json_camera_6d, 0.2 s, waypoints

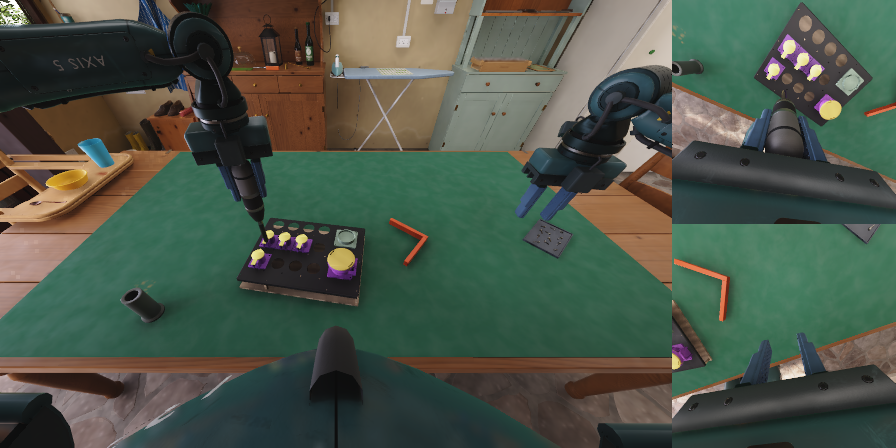R 396 -24 446, 0 72 69, 99 11 -12, 37. L -158 -60 411, 1 71 70, 97 -18 18, 35. Base. Head 0 44. Camera 534, 0 -72 -70
{"right": {"position": [0.396, -0.024, 0.446], "rotation": [0.165, -0.679, 0.715, 0.986, 0.114, -0.120], "gripper": 0.037}, "left": {"position": [-0.158, -0.060, 0.411], "rotation": [-0.258, -0.677, 0.689, 0.966, -0.185, 0.180], "gripper": 0.035}, "base": [0.000, 0.000, 0.000], "head": [0.001, 0.769]}

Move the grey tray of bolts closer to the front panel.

{"right": {"position": [0.396, -0.024, 0.446], "rotation": [0.165, -0.680, 0.715, 0.986, 0.113, -0.121], "gripper": 0.037}, "left": {"position": [-0.159, -0.061, 0.410], "rotation": [-0.258, -0.677, 0.689, 0.966, -0.185, 0.180], "gripper": 0.025}, "base": [-0.001, -0.035, 0.000], "head": [0.001, 0.768]}
